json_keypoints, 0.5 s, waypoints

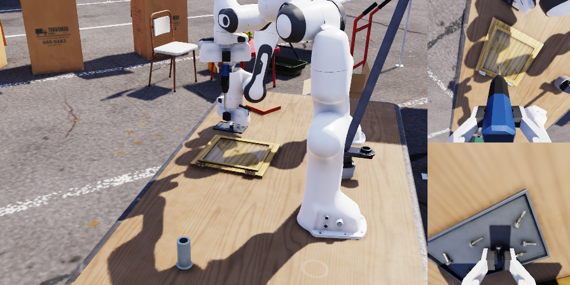R 520 -304 15, 0 0 -100, -84 55 0, 9. L 488 -27 379, -1 0 -100, -94 -34 1, 32. Camera 34 1705 901, 25 -87 -43, -96 -28 0
{"right": {"points": [519.9, -303.8, 135.0, 532.5, -311.6, 15.1, 508.2, -295.7, 15.0]}, "left": {"points": [489.0, -26.8, 498.7, 463.6, -35.9, 378.9, 512.9, -18.3, 378.6]}}

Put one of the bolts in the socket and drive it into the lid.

{"right": {"points": [519.9, -303.8, 134.1, 532.8, -311.6, 14.1, 508.0, -295.4, 14.0]}, "left": {"points": [497.4, -94.6, 496.1, 486.8, -96.8, 376.2, 506.5, -93.4, 376.1]}}
